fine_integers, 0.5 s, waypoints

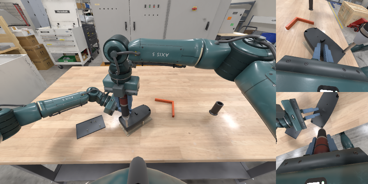R 394 53 990, 1 0 -100, -17 -99 0, 34. L 477 49 850, -15 -88 -45, -98 18 -1, 12. Base. Head 0 39. Camera 113 0 1277, 78 0 -63, 0 -100 0
39352,5319,98989,-31285,2669,-184,3356,47719,4876,85018,13745,-16562,8636,1177,0,0,0,2,6789

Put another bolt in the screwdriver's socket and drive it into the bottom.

39423,5321,98402,-31271,2664,-92,0,47621,4967,84136,13853,-16662,8475,1172,1,0,0,-5,6788
